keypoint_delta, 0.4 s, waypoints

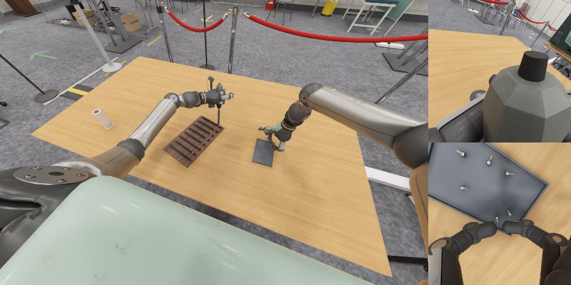R 294 613 411, -12 99 1, -27 -4 96, 6, tips 0 -13 129, 23 102 129, 0 11 131, -23 102 129. L 91 481 644, 90 16 40, 43 -32 -84, 0, tips 0 -5 137, 23 33 50, 0 16 75, -23 33 49. Base. Head 20 55. Camera 638, 0 82 57, 100 0 0

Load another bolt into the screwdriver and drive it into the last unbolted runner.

R503502491493500509516499519t500500500i500500500m500500499r500500500 L500499500500501500500501500t500487493i496455471m504474444r504453470 B500500500
